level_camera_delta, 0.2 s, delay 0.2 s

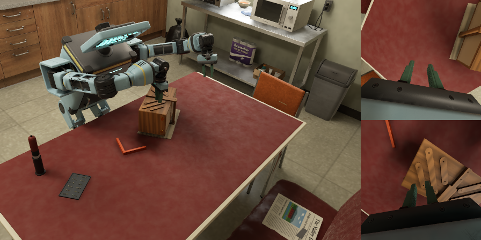R -42 942 1471, 0 100 -1, -54 0 84, 22. L 243 872 1673, 18 97 -16, -95 21 22, 34. Base. Camera 1174, 5 59 81, 100 -8 0

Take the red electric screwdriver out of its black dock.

R500500500 L500500500 B493485500
